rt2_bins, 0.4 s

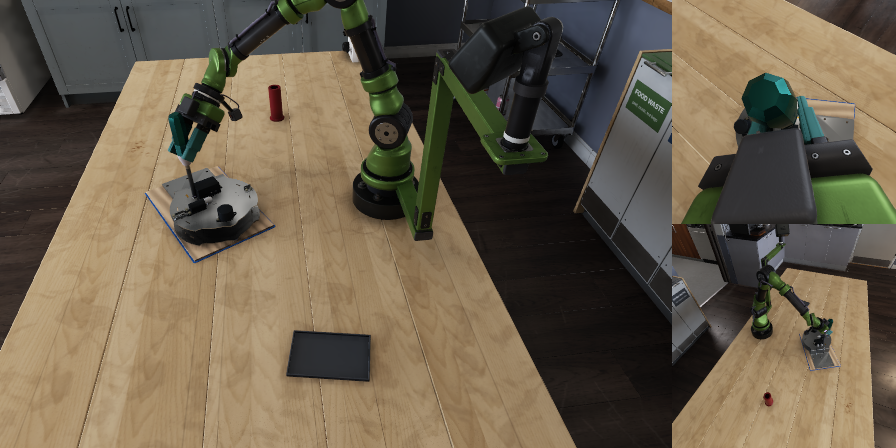R 475 6 186, 50 50 -71, 71 -71 0, 38. Camera 250 957 765, -9 -75 -65, -99 13 0

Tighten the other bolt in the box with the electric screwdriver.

0 128 128 126 128 128 128 179
